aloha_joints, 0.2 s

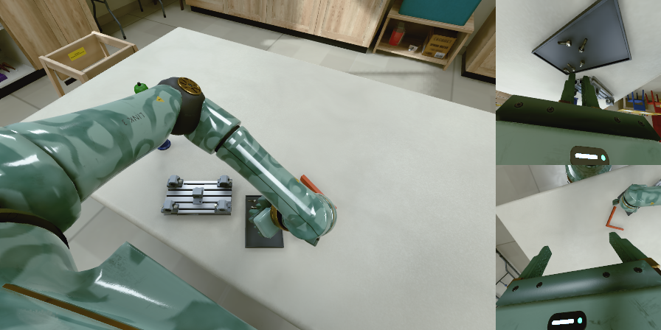R joints 134 45 -91 113 -101 128 -154, 369 -183 467, 1 0 -100, 0 100 0, 110. L joints 79 15 -116 101 102 -127 -145, 391 160 49, 19 58 -80, -95 30 -1, 13. Torso joints 336. Base. Camera 132 37 605, 53 31 -79, 50 -87 0
[1.372, 0.265, -2.021, 1.768, 1.777, -2.216, -2.533, 0.12, 2.332, 0.781, -1.585, 1.974, -1.768, 2.226, -2.680, 1.00, 0.336, 0.000, 0.000, 0.000]

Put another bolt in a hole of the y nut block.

[1.336, 0.256, -2.020, 1.733, 1.739, -2.200, -2.569, 0.12, 2.332, 0.781, -1.585, 1.973, -1.768, 2.226, -2.680, 1.00, 0.336, 0.000, 0.000, 0.000]
